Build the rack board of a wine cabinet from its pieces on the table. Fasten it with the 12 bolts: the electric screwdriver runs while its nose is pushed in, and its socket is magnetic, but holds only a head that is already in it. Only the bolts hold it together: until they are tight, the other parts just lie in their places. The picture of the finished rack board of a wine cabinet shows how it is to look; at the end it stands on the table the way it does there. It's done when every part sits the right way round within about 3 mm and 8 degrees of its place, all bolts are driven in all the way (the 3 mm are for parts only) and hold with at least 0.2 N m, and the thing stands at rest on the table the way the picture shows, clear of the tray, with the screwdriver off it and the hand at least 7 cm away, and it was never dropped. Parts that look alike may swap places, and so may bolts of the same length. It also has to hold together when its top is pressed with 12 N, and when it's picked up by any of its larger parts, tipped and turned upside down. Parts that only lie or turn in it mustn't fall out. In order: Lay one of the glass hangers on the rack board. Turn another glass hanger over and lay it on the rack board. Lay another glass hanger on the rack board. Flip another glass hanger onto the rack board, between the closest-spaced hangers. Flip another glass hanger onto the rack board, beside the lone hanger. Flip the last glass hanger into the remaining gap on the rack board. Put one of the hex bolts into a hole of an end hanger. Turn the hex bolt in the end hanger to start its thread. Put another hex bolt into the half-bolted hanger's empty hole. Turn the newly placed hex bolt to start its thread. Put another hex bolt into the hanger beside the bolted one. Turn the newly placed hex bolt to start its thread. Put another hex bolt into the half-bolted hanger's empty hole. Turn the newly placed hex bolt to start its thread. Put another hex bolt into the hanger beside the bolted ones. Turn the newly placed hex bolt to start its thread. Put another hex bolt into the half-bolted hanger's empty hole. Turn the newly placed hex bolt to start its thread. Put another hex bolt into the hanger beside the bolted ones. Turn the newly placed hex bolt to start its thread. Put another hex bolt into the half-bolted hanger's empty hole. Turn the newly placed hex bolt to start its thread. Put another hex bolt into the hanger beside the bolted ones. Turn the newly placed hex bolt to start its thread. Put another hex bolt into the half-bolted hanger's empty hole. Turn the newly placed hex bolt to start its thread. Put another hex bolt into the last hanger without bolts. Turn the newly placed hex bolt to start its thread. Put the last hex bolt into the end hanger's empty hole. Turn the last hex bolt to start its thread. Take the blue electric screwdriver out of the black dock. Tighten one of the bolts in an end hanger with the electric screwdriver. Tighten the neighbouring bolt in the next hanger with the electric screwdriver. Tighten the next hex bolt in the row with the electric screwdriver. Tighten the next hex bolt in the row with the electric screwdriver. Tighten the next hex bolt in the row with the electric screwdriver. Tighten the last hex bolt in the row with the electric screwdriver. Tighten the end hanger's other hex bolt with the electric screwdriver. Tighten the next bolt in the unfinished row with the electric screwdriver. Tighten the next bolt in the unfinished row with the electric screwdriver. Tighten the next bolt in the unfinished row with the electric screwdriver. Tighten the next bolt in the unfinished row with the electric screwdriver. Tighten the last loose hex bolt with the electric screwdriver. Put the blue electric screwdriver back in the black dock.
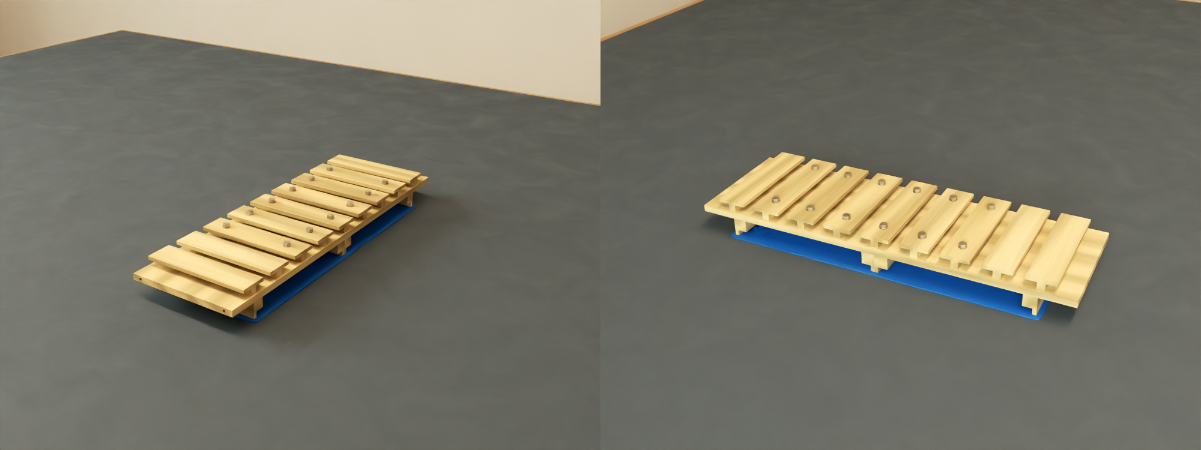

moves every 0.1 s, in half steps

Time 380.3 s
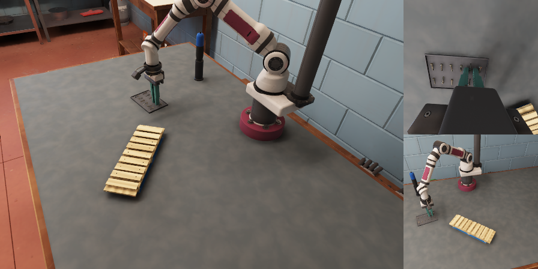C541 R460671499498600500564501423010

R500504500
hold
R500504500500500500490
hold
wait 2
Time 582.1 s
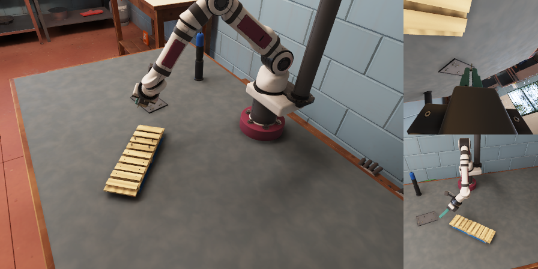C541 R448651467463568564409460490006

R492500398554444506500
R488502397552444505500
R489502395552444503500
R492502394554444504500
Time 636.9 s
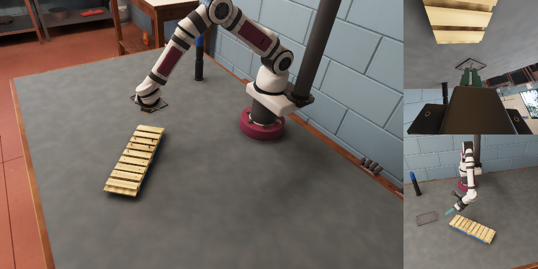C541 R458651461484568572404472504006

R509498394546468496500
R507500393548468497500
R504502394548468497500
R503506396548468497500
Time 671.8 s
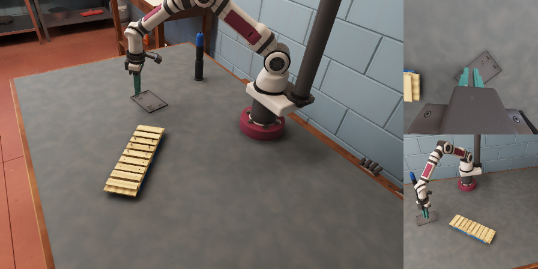C541 R443656499493599507499493600010

R518522610516404493500
R521526596514414492500
R520528576514432492500
R515530551510454495500
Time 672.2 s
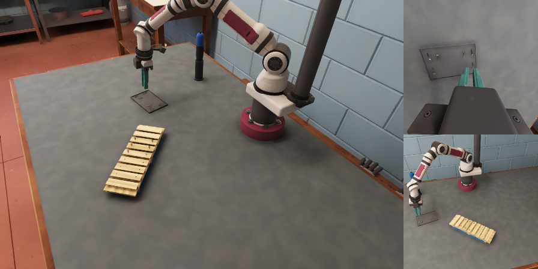C541 R447662517492599511446486583010

R508530529508472497500
R504528512503486499500
R503522503
hold
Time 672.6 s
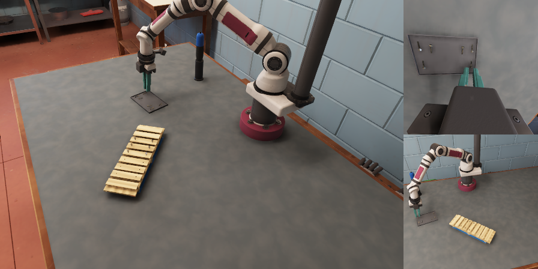C541 R447667519492599512439486578010

R500504500502500501500
hold
hold
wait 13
R500504500
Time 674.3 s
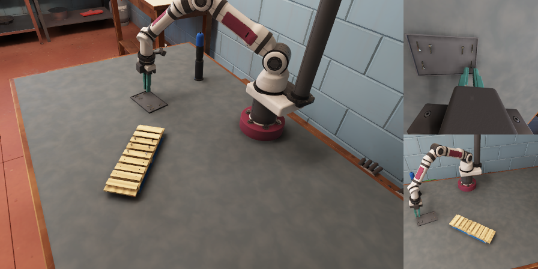C541 R447667519492599513439485578010

R497510501
R497514501500498500500
R497514501
R497512501
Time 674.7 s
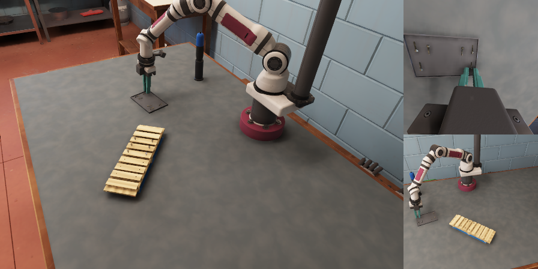C541 R447669519492599513438485577010

R499508502
R500506500
R500506500
hold
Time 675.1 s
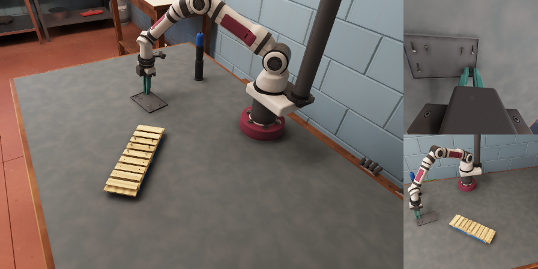C541 R447670519492599513438485577010

R500504500500500500490
hold
hold
hold
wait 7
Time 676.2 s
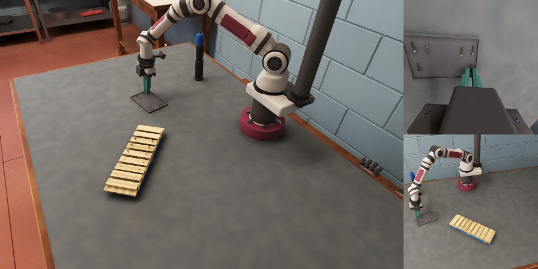C541 R447670519492599513438485577006

hold
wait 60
R499500502
R499494502
R500482500
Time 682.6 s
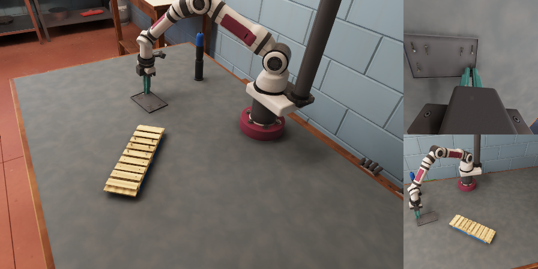C541 R447670520492599513438485577006

R499464497
R498450489504496500500
R500442472511488500500
R500444451522478500500
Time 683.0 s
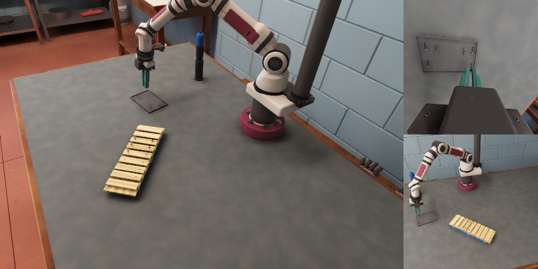C541 R447659516490598518434480572006

R499452431530470499500
R496462415538464502500
R496474404542460503500
R496484398542460501500
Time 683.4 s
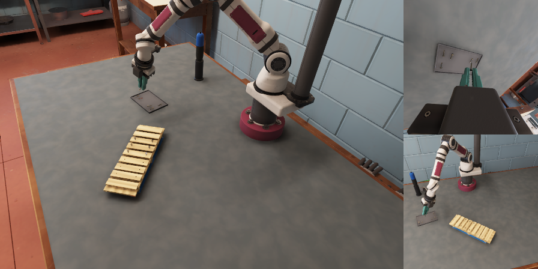C541 R446652498481589540419463545006

R497492396542458501500
R498496399542458501500
R498498400544458502500
R498500400544458502500
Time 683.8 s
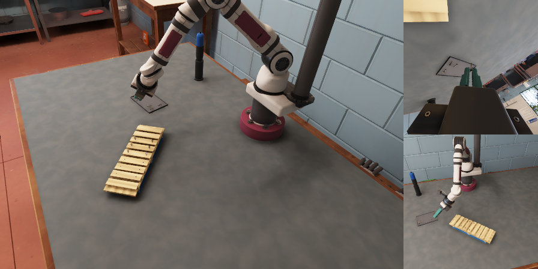C541 R446651477465573559412453506006

R497502396544456502500
R497502396544454502500
R498500394546454503500
R496500393546454503500
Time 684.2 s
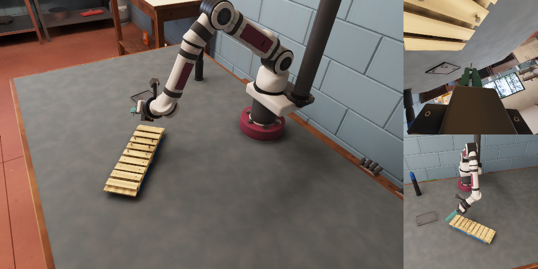C541 R445651455444552565418457463006

R497500390546454503500
R497500390546454503500
R496502389548454503500
R495504391548454503500
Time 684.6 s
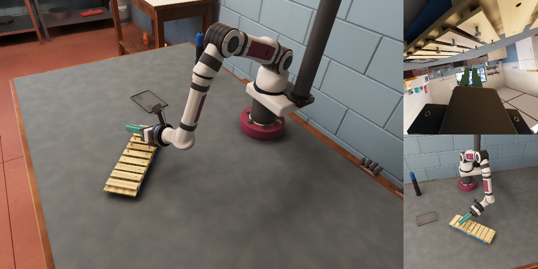C541 R445651432423529557436474428006

R493504395546454503500
R494506404542458501500
R496510421536466501500
R497516441525474501500
